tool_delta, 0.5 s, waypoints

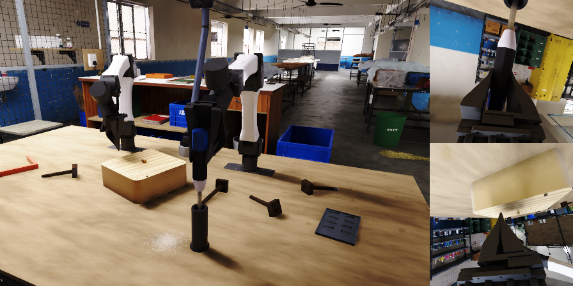R -347 349 1028, 44 69 -58, 80 0 60, 0. L -30 231 614, -30 43 -85, 94 0 -33, 33. Camera 1220, 0 30 95, 100 -2 0

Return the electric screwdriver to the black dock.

R500500500500500500500 L527500514500499500490
